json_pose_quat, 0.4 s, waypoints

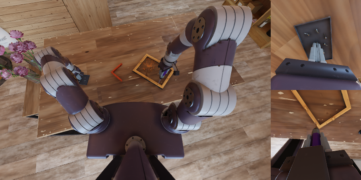R 378 -189 210, 0 1 -100, 50 -86 -1, 31. L 443 488 16, 2 4 -100, -86 50 0, 2. Base. Head 0 68. Camera 0 1 833, 37 0 -93, 0 -100 0
{"right": {"position": [0.378, -0.189, 0.210], "rotation": [0.004, -0.966, -0.260, -0.002], "gripper": 0.031}, "left": {"position": [0.443, 0.488, 0.016], "rotation": [0.021, -0.498, 0.867, 0.012], "gripper": 0.002}, "base": [0.000, 0.000, 0.000], "head": [-0.001, 1.185]}

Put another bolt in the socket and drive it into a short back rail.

{"right": {"position": [0.373, -0.172, 0.215], "rotation": [0.031, -0.971, -0.236, 0.001], "gripper": 0.021}, "left": {"position": [0.442, 0.484, 0.030], "rotation": [0.018, -0.502, 0.865, 0.008], "gripper": 0.000}}
